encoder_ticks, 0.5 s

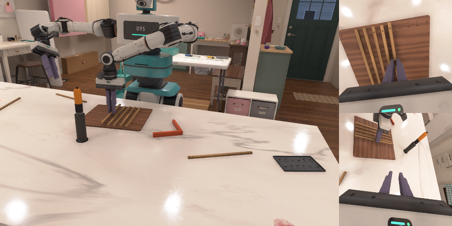R joints 61 89 -63 109 -62 54 -80, 462 -323 192, 39 56 -73, 91 -13 39, 24. L joints 94 1 -114 87 -85 67 93, 408 -45 32, 0 0 -100, 15 -99 0, 9. Torso joints 332. Base. Camera 1454 561 495, -89 -26 -37, -30 95 4
2738,3066,1329,3294,1340,2662,1139,24,3114,2057,753,3035,1084,2807,3106,9,332,0,0,2048

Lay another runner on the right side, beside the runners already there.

2703,3064,1327,3143,1269,2682,1340,24,3108,2055,751,3034,1080,2802,3107,0,332,0,0,2048
